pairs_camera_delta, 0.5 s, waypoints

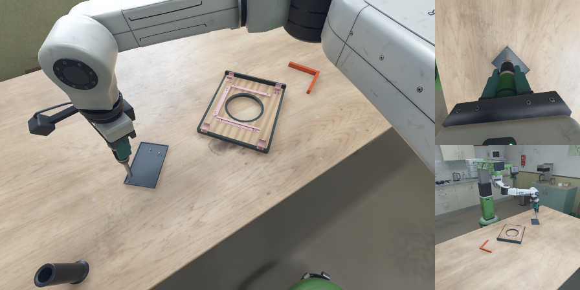R -223 5 438, -20 54 82, -72 -65 25, 31. Base. Head -31 59. Camera 557, 0 -51 -86

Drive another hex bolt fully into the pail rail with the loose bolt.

position x=+87 y=+29 z=+53 rotation rx=-7.4 ry=-31.7 rz=+20.4 grip=-31 | base forward=+0 left=+0 turn_left=+0.0
